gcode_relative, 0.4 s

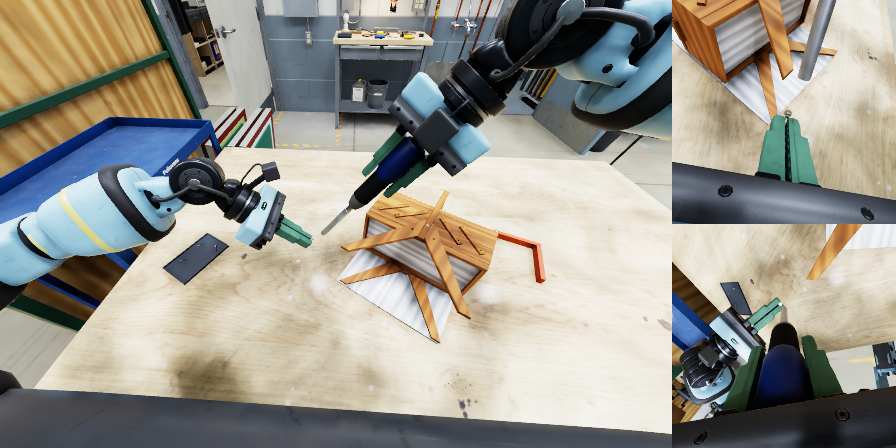R 467 -47 347, 0 57 -82, -43 -74 -52, 34. L 472 83 187, -1 -74 -68, -100 1 0, 2. Base. Head 3 48. Camera 195 4 545, 67 4 -74, 5 -100 0

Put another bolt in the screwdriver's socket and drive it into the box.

T1 G91 G1 X0.0 Y0.0 Z0.0 A0.0 B0.0 C0.0 S24.3
T2 G91 G1 X-1.5 Y-13.3 Z13.3 A0.0 B0.0 C0.0 S0.0
